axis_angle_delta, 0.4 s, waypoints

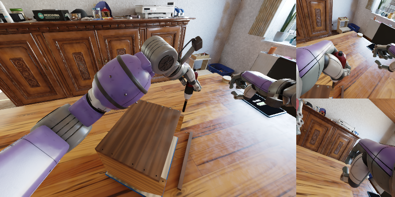R 540 -351 302, 52 13 -85, 85 0 52, 2, tips 18 34 107, 18 59 108, 6 43 74, -10 41 66. L 524 -201 333, -17 -66 -73, -98 17 8, 0, tips 15 -40 123, 21 -49 125, 6 -44 120, -11 -43 54. Base. Head -3 38. Camera 172 -4 567, 78 -4 -62, -5 -100 0

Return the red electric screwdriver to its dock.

right position: 0.0 0.0 0.0; thumb: 0.0 0.0 0.0; index: 0.0 0.0 0.0; middle: 0.0 0.0 0.0; ring: 0.0 0.0 0.0
left position: -0.1 0.1 0.3; rotation: -0.59 -0.81 0.00 0.9; thumb: -0.2 -2.7 -1.3; index: -0.1 1.4 -0.5; middle: -0.2 1.4 -1.3; ring: 0.1 0.0 0.3
base: 0.0 0.0 0.0
head: 0.3 0.1
